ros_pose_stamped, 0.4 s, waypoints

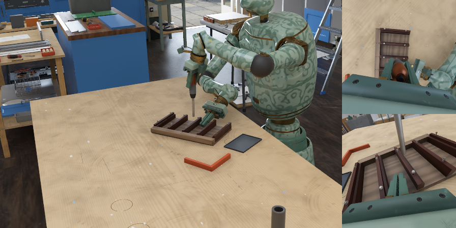R 499 126 783, 80 38 -46, 43 -90 -1, 3. L 544 114 979, 16 -26 -95, -86 -50 -1, 30. Base. Camera 1199 1855 1598, -28 -88 -38, -94 32 -6
right_pose: {position: {x: 0.4987, y: 0.1257, z: 0.7830}, orientation: {x: -0.834, y: -0.187, z: -0.507, w: 0.117}}
right_gripper: {position: 0.0030}
left_pose: {position: {x: 0.5442, y: 0.1141, z: 0.9789}, orientation: {x: 0.856, y: -0.492, z: 0.136, w: 0.074}}
left_gripper: {position: 0.0298}
base: {forward: 0.0000, left: 0.0000, turn_left: 0.000}

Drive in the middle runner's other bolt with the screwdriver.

right_pose: {position: {x: 0.4985, y: 0.1253, z: 0.7786}, orientation: {x: -0.837, y: -0.187, z: -0.502, w: 0.116}}
right_gripper: {position: 0.0065}
left_pose: {position: {x: 0.5149, y: 0.0893, z: 0.9733}, orientation: {x: 0.856, y: -0.493, z: 0.133, w: 0.076}}
left_gripper: {position: 0.0199}
base: {forward: 0.0000, left: -0.0001, turn_left: 0.000}
